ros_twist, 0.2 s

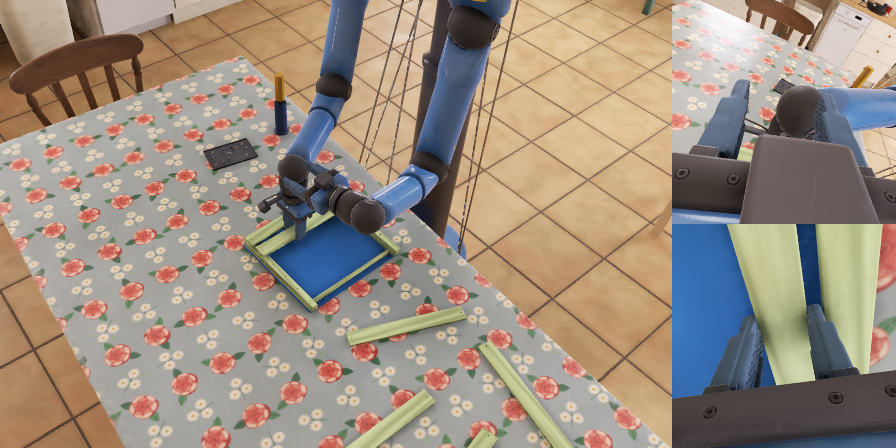R 473 65 44, 1 0 -100, 8 -100 0, 39. L 507 146 331, 14 -98 -13, -97 -16 18, 58. Base. Camera 1136 1106 1414, -41 -53 -74, -81 59 2

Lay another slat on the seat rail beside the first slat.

right_twist: {linear: {x: 0.004, y: 0.000, z: -0.007}, angular: {x: 0.00, y: -0.03, z: 0.00}}
right_gripper: {position: 0.025}
left_twist: {linear: {x: 0.000, y: 0.000, z: 0.000}, angular: {x: 0.00, y: 0.00, z: 0.00}}
left_gripper: {position: 0.058}
cmd_vel: {linear: {x: 0.000, y: 0.000}, angular: {z: 0.00}}
